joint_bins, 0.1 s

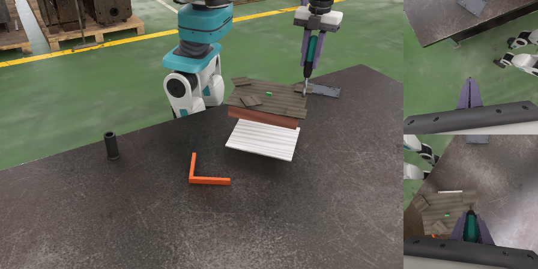R joints 106 45 -97 67 -82 98 -61, 556 -357 312, 0 0 -100, 99 -13 0, 27. L joints 68 73 -54 110 -91 107 -15, 399 391 261, 0 1 -100, -76 -65 -1, 2. Torso joints 399. Base. Camera 673 -1458 802, -33 73 -59, 91 41 0

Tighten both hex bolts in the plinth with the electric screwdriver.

129 127 128 127 128 129 128 0 128 128 128 128 128 128 128 0 128 128 128 128
